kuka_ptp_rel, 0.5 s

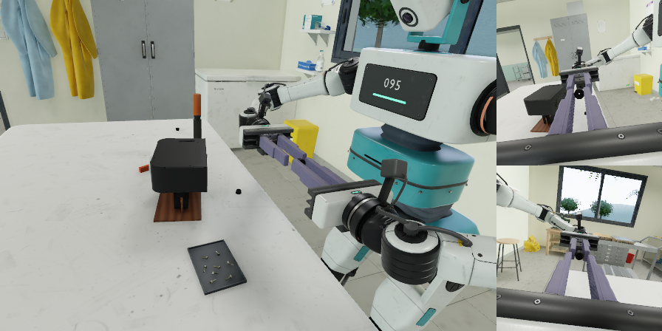R joints 55 52 -73 112 -20 33 -94, 399 28 1023, 0 100 0, 100 0 0, 30. L joints 60 67 -80 110 -5 47 -106, 399 72 1024, 0 -100 0, -100 0 0, 19. Torso joints 333. Base. Camera 700 524 1257, -34 -84 -41, -94 35 6

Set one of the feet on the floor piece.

R: PTP_REL {A1 0.98, A2 -2.46, A3 -0.97, A4 -0.32, A5 -1.22, A6 -2.14, A7 1.22}
R: GRIP(29.5)
L: GRIP(0.0)
